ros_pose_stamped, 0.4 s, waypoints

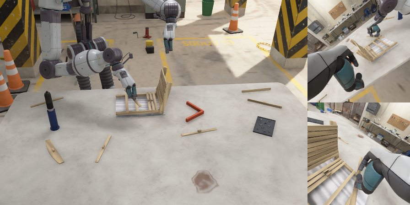R 596 -104 100, 8 14 -99, 96 -27 4, 5, tips 24 39 133, 27 73 135, 9 56 78. L 482 253 236, 0 0 -100, -77 64 0, 15, tips 24 -33 133, 26 -82 135, 9 -55 93. Base. Camera 1740 -897 966, -65 54 -54, 64 77 0
right_pose: {position: {x: 0.5956, y: -0.1037, z: 0.0999}, orientation: {x: -0.794, y: -0.603, z: -0.074, w: 0.033}}
right_gripper: {position: 0.0046}
right_thumb: {thumb_x: 0.0242, thumb_y: 0.0393, thumb_z: 0.1330}
right_index: {index_x: 0.0268, index_y: 0.0728, index_z: 0.1355}
right_middle: {middle_x: 0.0089, middle_y: 0.0559, middle_z: 0.0784}
left_pose: {position: {x: 0.4816, y: 0.2530, z: 0.2356}, orientation: {x: -0.425, y: 0.905, z: 0.001, w: 0.001}}
left_gripper: {position: 0.0147}
left_thumb: {thumb_x: 0.0242, thumb_y: -0.0333, thumb_z: 0.1330}
left_index: {index_x: 0.0259, index_y: -0.0823, index_z: 0.1349}
left_middle: {middle_x: 0.0087, middle_y: -0.0546, middle_z: 0.0929}
base: {forward: 0.0000, left: 0.0000, turn_left: 0.000}

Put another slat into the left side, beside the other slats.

right_pose: {position: {x: 0.5938, y: -0.0395, z: 0.0890}, orientation: {x: -0.873, y: -0.482, z: -0.075, w: 0.019}}
right_gripper: {position: 0.0000}
right_thumb: {thumb_x: 0.0249, thumb_y: 0.0434, thumb_z: 0.1313}
right_index: {index_x: 0.0276, index_y: 0.0688, index_z: 0.1335}
right_middle: {middle_x: 0.0089, middle_y: 0.0553, middle_z: 0.0790}
left_pose: {position: {x: 0.4815, y: 0.2531, z: 0.2355}, orientation: {x: -0.425, y: 0.905, z: 0.000, w: 0.000}}
left_thumb: {thumb_x: 0.0241, thumb_y: -0.0335, thumb_z: 0.1330}
left_middle: {middle_x: 0.0087, middle_y: -0.0546, middle_z: 0.0930}
